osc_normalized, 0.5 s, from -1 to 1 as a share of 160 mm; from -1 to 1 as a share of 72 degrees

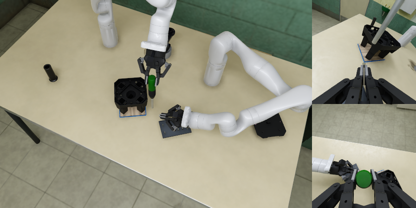R 443 146 1123, 52 10 -85, 18 -98 -1, 31. L 444 211 868, 1 -89 -46, -92 -19 35, 2. Camera 1017 433 1987, -47 -22 -85, -43 90 1

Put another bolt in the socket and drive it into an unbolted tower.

[0.000, 0.000, 0.000, 0.000, 0.000, 0.000, 1.00, 0.013, -0.151, 0.096, -0.174, -0.272, -0.101, 1.00]
